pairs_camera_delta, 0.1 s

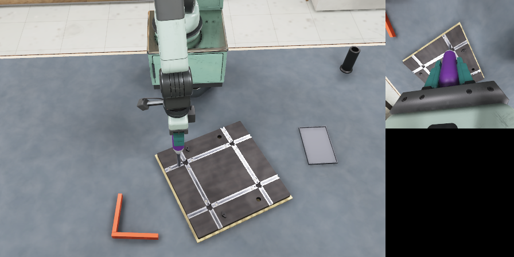R -40 21 1077, 0 58 81, -9 -81 58, 34. Camera 1071, 0 -58 -81

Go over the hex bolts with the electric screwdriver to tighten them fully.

position x=+0 y=+3 z=+5 grip=-9
